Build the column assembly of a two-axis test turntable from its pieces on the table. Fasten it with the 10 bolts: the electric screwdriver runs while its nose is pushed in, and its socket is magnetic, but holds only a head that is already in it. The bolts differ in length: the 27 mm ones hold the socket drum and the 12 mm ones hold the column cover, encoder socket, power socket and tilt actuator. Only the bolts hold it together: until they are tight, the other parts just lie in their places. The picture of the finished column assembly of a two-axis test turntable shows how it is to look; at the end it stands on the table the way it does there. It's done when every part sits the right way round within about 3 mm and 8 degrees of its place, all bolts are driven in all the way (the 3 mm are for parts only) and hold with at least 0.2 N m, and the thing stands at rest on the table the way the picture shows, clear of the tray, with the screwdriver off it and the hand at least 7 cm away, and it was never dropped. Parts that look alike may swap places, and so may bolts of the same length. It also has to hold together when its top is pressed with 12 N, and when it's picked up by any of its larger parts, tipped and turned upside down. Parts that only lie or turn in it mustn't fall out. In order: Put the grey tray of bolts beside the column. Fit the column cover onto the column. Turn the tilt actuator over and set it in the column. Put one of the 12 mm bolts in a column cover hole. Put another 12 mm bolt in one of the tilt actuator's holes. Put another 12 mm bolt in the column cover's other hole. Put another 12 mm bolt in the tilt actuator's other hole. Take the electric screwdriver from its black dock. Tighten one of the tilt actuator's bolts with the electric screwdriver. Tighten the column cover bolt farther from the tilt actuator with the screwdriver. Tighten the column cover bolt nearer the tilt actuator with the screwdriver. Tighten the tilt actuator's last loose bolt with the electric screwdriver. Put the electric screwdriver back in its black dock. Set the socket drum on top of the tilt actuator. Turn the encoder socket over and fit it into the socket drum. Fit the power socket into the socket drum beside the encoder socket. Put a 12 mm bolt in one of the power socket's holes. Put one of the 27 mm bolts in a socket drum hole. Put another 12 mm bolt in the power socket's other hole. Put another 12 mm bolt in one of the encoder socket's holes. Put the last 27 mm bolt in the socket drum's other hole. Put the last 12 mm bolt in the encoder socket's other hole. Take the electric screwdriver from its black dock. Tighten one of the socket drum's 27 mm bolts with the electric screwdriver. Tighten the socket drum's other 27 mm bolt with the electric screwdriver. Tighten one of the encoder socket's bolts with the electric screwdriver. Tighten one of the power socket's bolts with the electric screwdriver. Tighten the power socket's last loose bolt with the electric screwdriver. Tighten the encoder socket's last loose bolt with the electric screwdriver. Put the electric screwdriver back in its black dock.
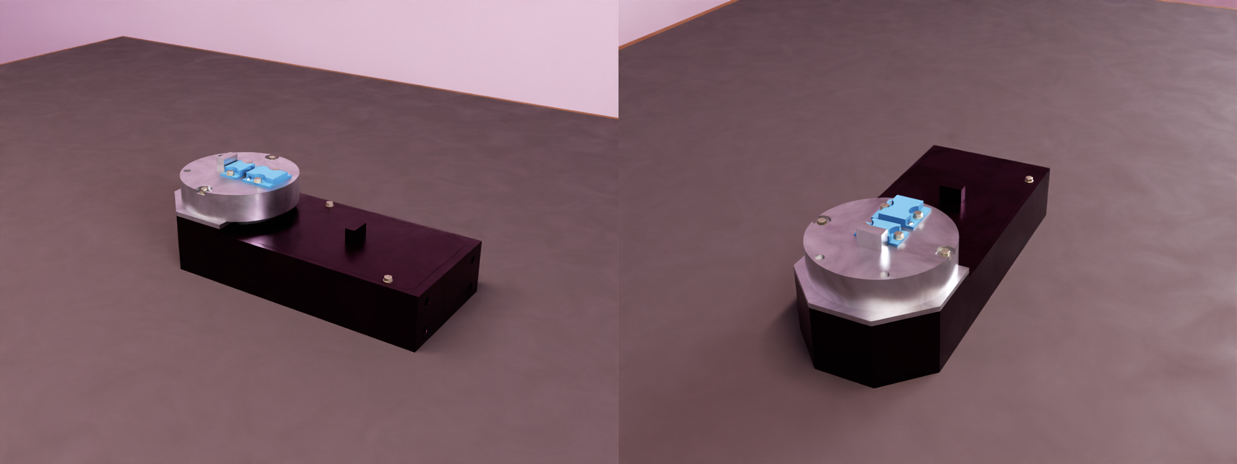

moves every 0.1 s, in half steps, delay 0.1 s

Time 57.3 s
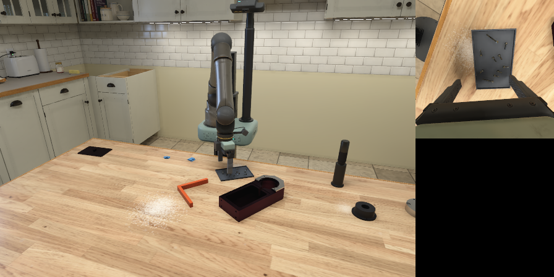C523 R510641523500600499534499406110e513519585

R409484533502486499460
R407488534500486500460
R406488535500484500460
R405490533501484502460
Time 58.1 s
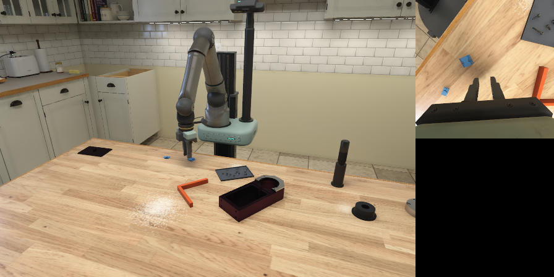C523 R471637538501600499554499416026e494514596

R403496534503482501500
R403498534500482500500
R404498536500484500500
R403498534500484500500
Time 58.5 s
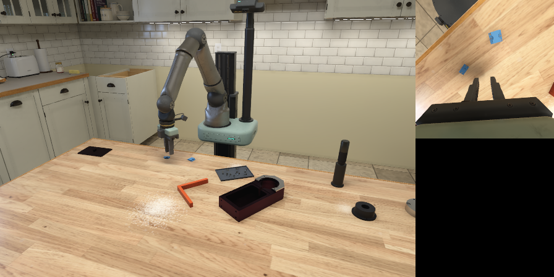C523 R446636546501600500566499425026e484515599

R402496532500482500500
R403496534501482502500e448514518
R403498534501482502500
R403500534500484500500
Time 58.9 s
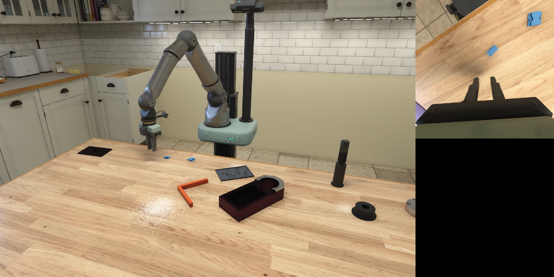C523 R424635554501600500576499435026e472518603

R403502534500484500500
R403500534500484500500
R404500536500484500500
R404502536501482502500
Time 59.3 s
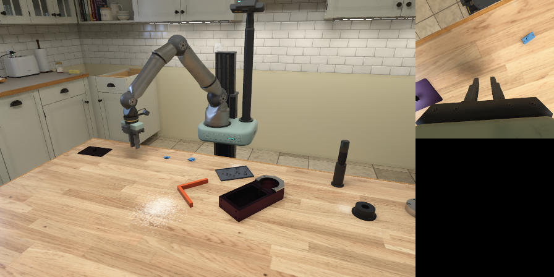C523 R405636561501600500583499444026e461524606

R404504536501482502500
R404504536500484500500
R404506536500484500500
R405508533501484502500
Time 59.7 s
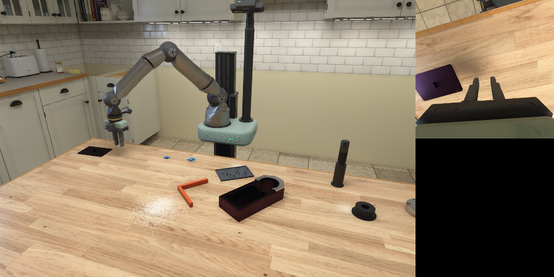C523 R383637569501600500590499456026e449532610

R405510533499486503500
R405512533498486501500
R406514532500486500500
R418520529501488502500
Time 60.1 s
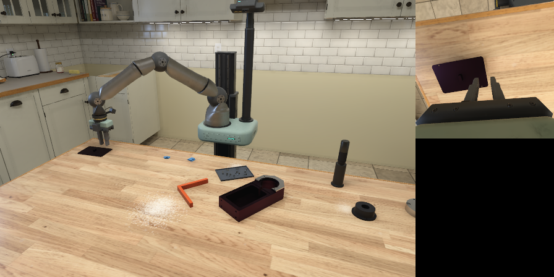C523 R360640577501600500595499468026e437546612

R434522525501490502500
R453522518500492500500
R471520510
R487514505
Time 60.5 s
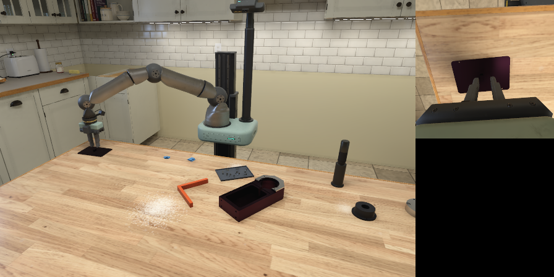C523 R350644580501600500596499472026e430558614

R496508500
hold
hold
hold
hold
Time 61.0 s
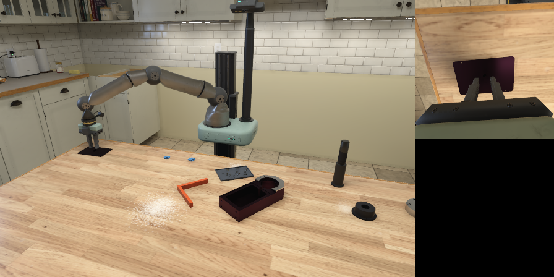C523 R350645580501600500596499472026e429559613

R500500500500498500500
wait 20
R500502500
R502506499
R502510499
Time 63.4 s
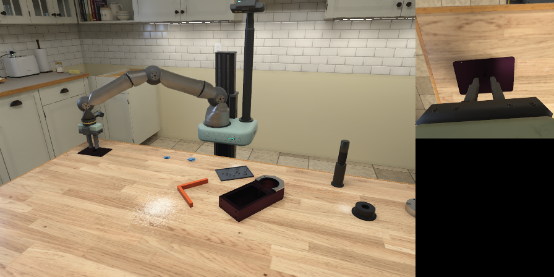C523 R350645580501600500596499473026e429559613

R500514500
R500514500501502502500
R500510500
R500506500
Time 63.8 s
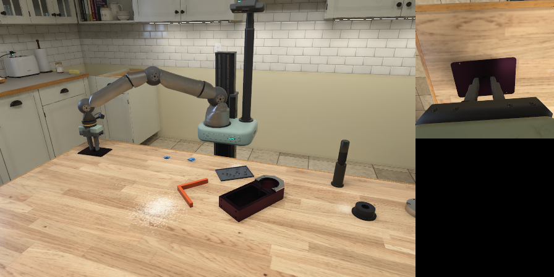C523 R350648580500600501596500472026e429560613

R500508500
hold
hold
R500500500500500500474
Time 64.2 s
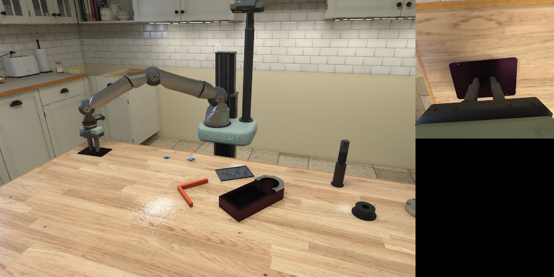C523 R350649580500600501596500472026e429560613

hold
hold
hold
hold
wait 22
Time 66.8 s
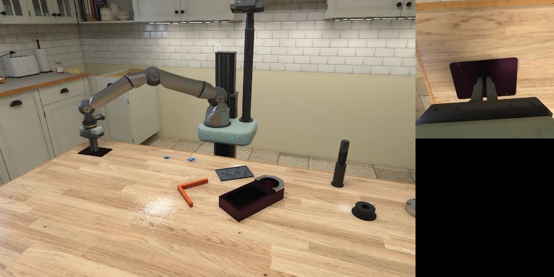C523 R350649580500600501596500472007e429560613

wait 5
R500496500
R500490500
R500478500
R498468501
R500460500
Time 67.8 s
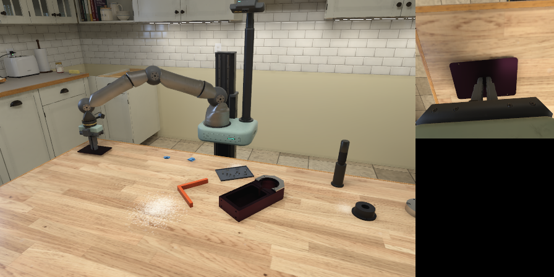C523 R350644580500600501596500472007e430558613

R500458500
R500468500
R500480500
R500490500
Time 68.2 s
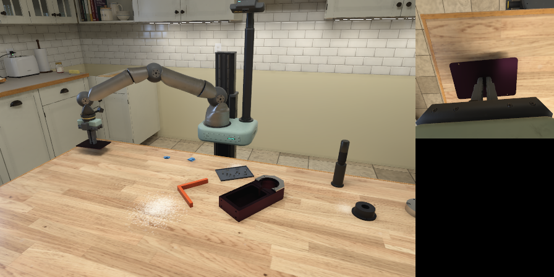C523 R350638580500600501596500472007e431555614

hold
hold
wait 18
B500501500
B500506500
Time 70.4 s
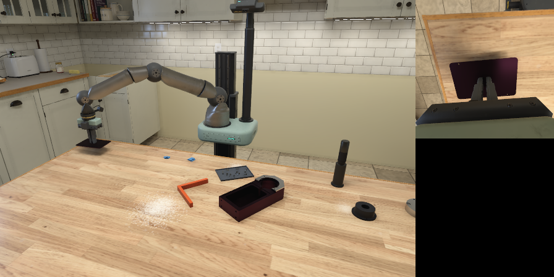C523 R350638580500600501596500472007e431555614

B500515500
R502498499 B500525500
B500535500
B500544500
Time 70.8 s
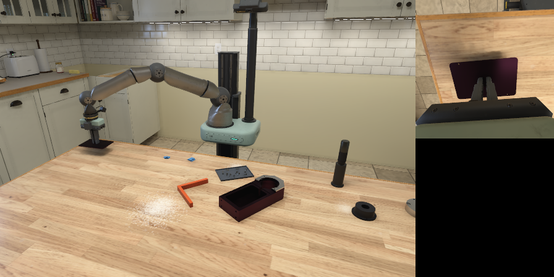C523 R360638577500600501596500472007e441555610

B500551500
B500556501
B500561501
B500564500
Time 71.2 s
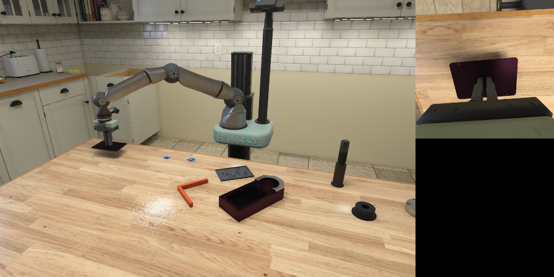C523 R384638568500600501596500472007e464555601

B500566500
B500566500
B500564500
B500561500
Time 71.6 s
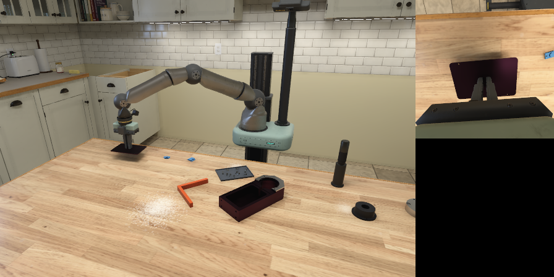C523 R412637558500600501596500472007e492555591

B500557500
B500552500
B500544501
B500536501
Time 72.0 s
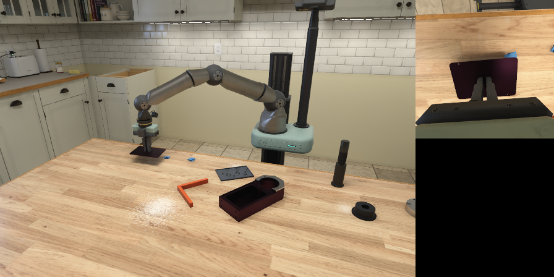C523 R434637550500600501596500472007e514555583

B500527500
B500517500
B500508500
hold
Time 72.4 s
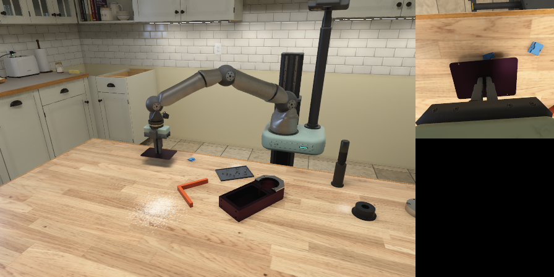C523 R442637547500600501596500472007e522555580

hold
hold
hold
hold
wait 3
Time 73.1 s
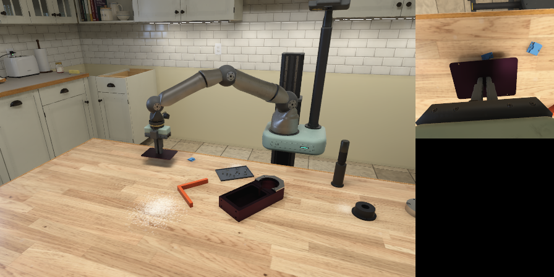C523 R442638547500600501596500472007e522555581

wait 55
R506498495500498500500
R513498486500496500500
R528496475500494500500
R543494460500490500500
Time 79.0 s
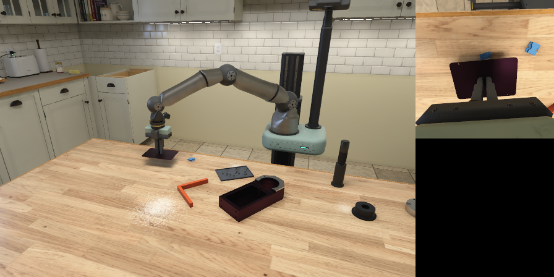C523 R444637545500600501597500474007e524553579

R558490446500484500500
R568490436502482499500
R573488431502480499500
R574486429499478498500
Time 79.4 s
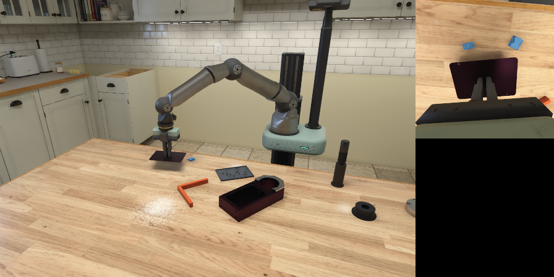C523 R459635530500600502599500488007e531544574

R574486429499478498500
R575488431502478499500
R575488431502478499500
R575488431499478498500
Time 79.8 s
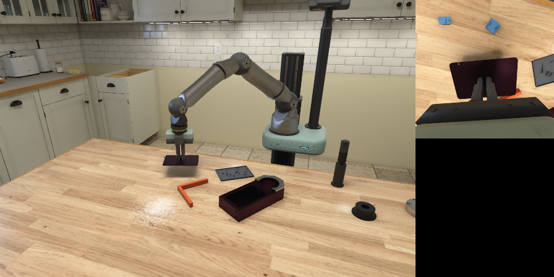C523 R476632514500600502600500506007e539539568

R573488431499478498500
R573490431500478500500
R575490431500478500500
R575492431502478499500
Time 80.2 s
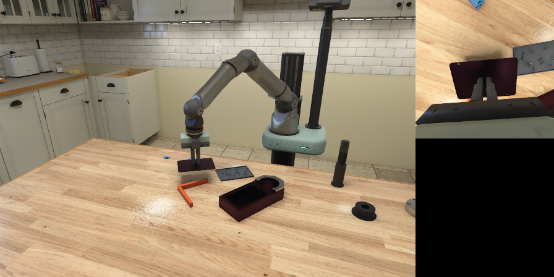C523 R493630499500600502597499523007e546536562

R575496431502478499500
R575496431500478500500
R573496431500478500500
R572498430500478500500
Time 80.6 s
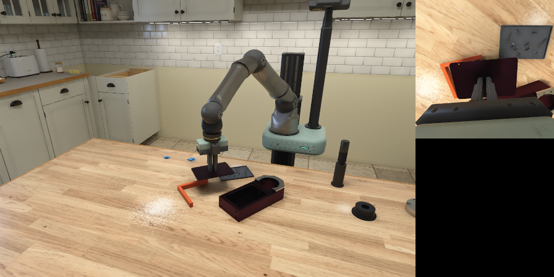C523 R509629483500600503592499539007e552537554

R572500430500478500500
R573504431500480500500
R567510437500482500500
R560516442500484500500
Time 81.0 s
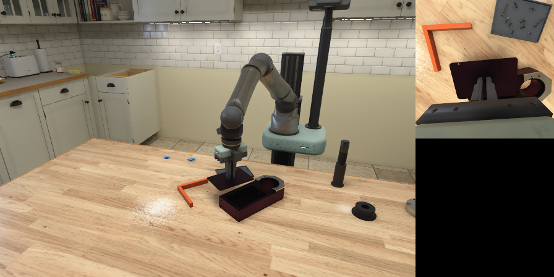C523 R523630470500600503586499552007e558541545

R547520456500488500500
R534522469500492500500
R519518484500494500500
R508512494
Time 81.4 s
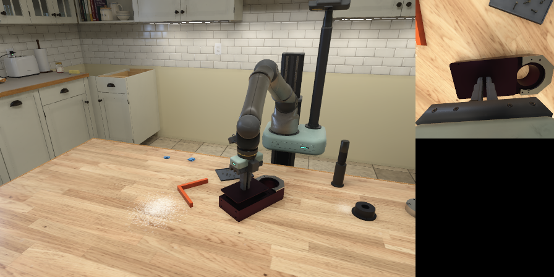C523 R533634461499600503581498559007e561546540

R502508499
R500506500
R498504501
hold
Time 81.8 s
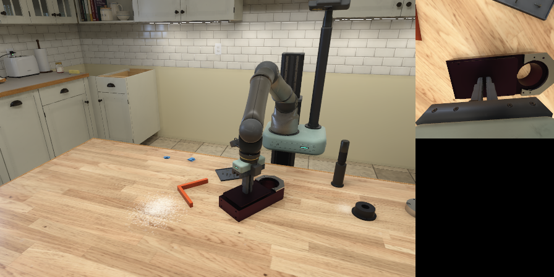C523 R533636461499600503580499560007e561547539

hold
hold
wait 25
R499502498
R499504498
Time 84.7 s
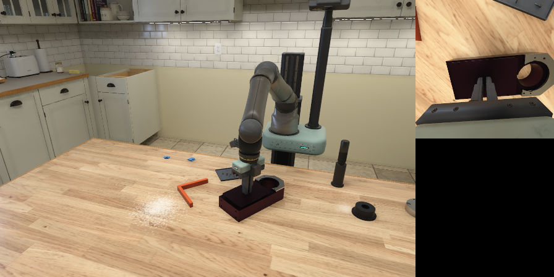C523 R533636461499600503580499560007e560547539

R499506498
R497504499
R499504498
R499502498
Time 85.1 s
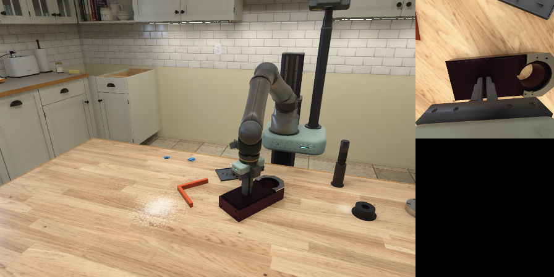C523 R533638460499600503580499560007e560548539

hold
R499500498
R500500496
hold
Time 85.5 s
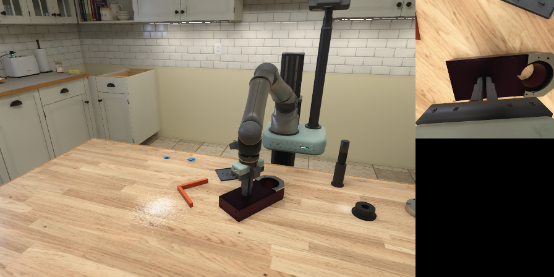C523 R533638460499600504580498560007e560548538

R500502496499500498500
R500502496497500499500
R498504496496500500500
R498504496496500500500
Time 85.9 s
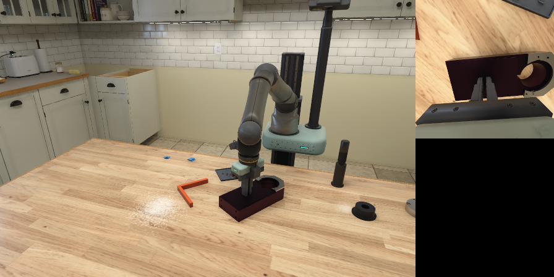C523 R533638460500600503580498559007e560548539

hold
R499504498
hold
R500504500
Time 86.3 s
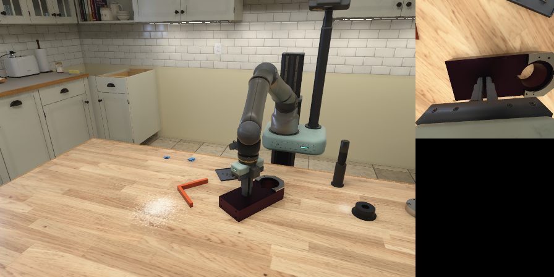C523 R533638460501600502580499559007e559548539

R501504502
hold
hold
R500504500
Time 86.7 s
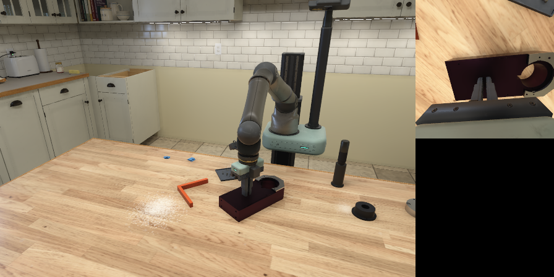C523 R533638460500600501581499559007e560547539

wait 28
R498504501
R499504503
R499504503498500501500
R499502503
